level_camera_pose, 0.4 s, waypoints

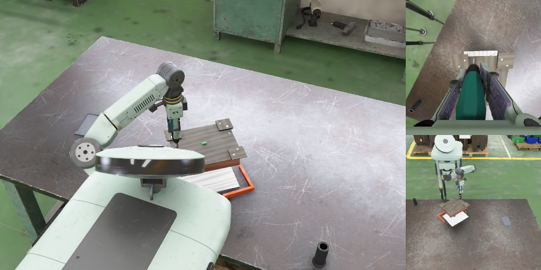R -113 1130 1213, 1 100 0, -23 0 97, 27. Base. Camera 1448, -1 69 73, 100 1 0
R472782553501600500477500597027 B500500500

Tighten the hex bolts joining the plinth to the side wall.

R472779553501600499477501597000
